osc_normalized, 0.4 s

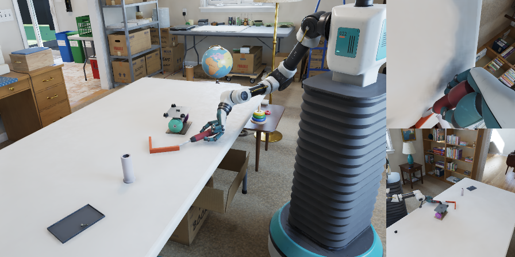R 499 -375 38, 93 -24 -28, 3 81 -59, 23, tips 16 28 124, 24 65 125, 6 67 125, -10 43 56, -22 42 51. Base. Camera 1280 654 682, -52 -74 -43, -81 59 -4

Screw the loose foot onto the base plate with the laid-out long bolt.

[0.058, -0.026, 0.001, 0.000, 0.000, 0.015, 0.83, 0.000, 0.000, 0.000, 0.000, 0.000, 0.000, 0.000, 0.000, 0.000, 0.000, 0.000, 0.000, 0.000, 0.000, 0.000, 0.000, 0.000, 0.000]
